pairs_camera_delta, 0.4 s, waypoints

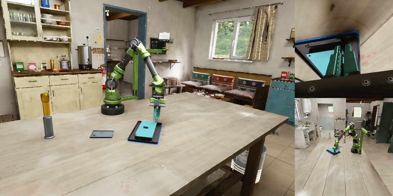R 56 126 1076, -8 100 -5, 99 7 -15, 8. Camera 438, 3 -97 -25

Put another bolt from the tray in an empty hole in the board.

position x=+0 y=+4 z=+0 rotation rx=-0.2 ry=+0.0 rz=+0.0 grip=-8
